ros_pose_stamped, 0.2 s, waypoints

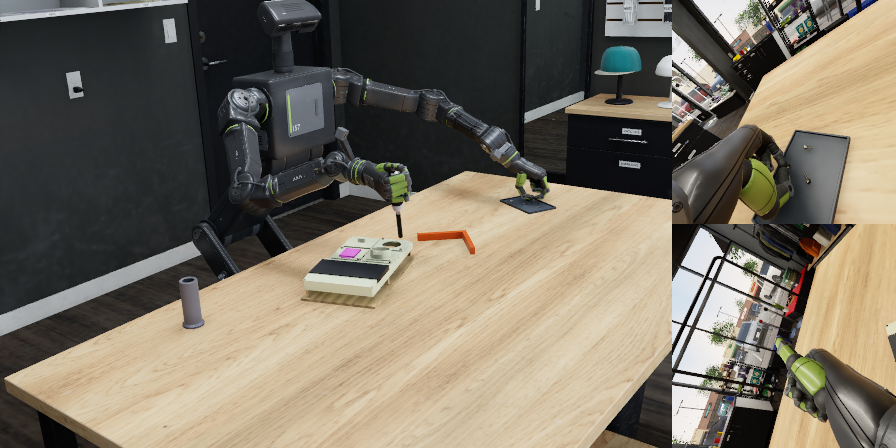R 738 -313 263, 82 55 14, 57 -76 -31, 0, tips 65 95 80, 22 32 67, 5 28 63, -11 27 62, -28 39 72. L 699 341 8, 15 0 -99, -92 -36 -14, 0, tips 17 -38 105, 19 -52 107, 6 -44 67, -10 -41 60, -22 -40 54. Base. Camera 1712 -1724 731, -62 71 -32, 76 64 -6
right_pose: {position: {x: 0.7380, y: -0.3135, z: 0.2630}, orientation: {x: -0.649, y: -0.089, z: -0.679, w: 0.332}}
right_gripper: {position: 0.0000}
right_thumb: {thumb_x: 0.0654, thumb_y: 0.0954, thumb_z: 0.0797}
right_index: {index_x: 0.0219, index_y: 0.0315, index_z: 0.0670}
right_middle: {middle_x: 0.0050, middle_y: 0.0280, middle_z: 0.0631}
right_ring: {ring_x: -0.0114, ring_y: 0.0269, ring_z: 0.0625}
right_little: {little_x: -0.0278, little_y: 0.0394, little_z: 0.0716}
left_pose: {position: {x: 0.6993, y: 0.3411, z: 0.0079}, orientation: {x: -0.823, y: 0.563, z: -0.061, w: 0.041}}
left_gripper: {position: 0.0000}
left_thumb: {thumb_x: 0.0173, thumb_y: -0.0384, thumb_z: 0.1054}
left_index: {index_x: 0.0192, index_y: -0.0518, index_z: 0.1072}
left_middle: {middle_x: 0.0061, middle_y: -0.0443, middle_z: 0.0672}
left_ring: {ring_x: -0.0096, ring_y: -0.0412, ring_z: 0.0598}
left_little: {little_x: -0.0216, little_y: -0.0404, little_z: 0.0543}
base: {forward: 0.0000, left: 0.0000, turn_left: 0.000}

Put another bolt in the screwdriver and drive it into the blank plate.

right_pose: {position: {x: 0.7379, y: -0.3135, z: 0.2630}, orientation: {x: -0.651, y: -0.089, z: -0.677, w: 0.332}}
right_thumb: {thumb_x: 0.0640, thumb_y: 0.0956, thumb_z: 0.0795}
right_index: {index_x: 0.0215, index_y: 0.0348, index_z: 0.0616}
right_middle: {middle_x: 0.0051, middle_y: 0.0329, middle_z: 0.0576}
right_ring: {ring_x: -0.0116, ring_y: 0.0298, ring_z: 0.0573}
right_little: {little_x: -0.0279, little_y: 0.0397, little_z: 0.0699}
left_pose: {position: {x: 0.6993, y: 0.3410, z: 0.0167}, orientation: {x: -0.823, y: 0.563, z: -0.060, w: 0.041}}
left_thumb: {thumb_x: 0.0173, thumb_y: -0.0397, thumb_z: 0.1049}
left_index: {index_x: 0.0191, index_y: -0.0503, index_z: 0.1063}
left_middle: {middle_x: 0.0061, middle_y: -0.0444, middle_z: 0.0672}
left_ring: {ring_x: -0.0097, ring_y: -0.0413, ring_z: 0.0597}
left_little: {little_x: -0.0214, little_y: -0.0405, little_z: 0.0542}
base: {forward: -0.0001, left: 0.0000, turn_left: 0.000}
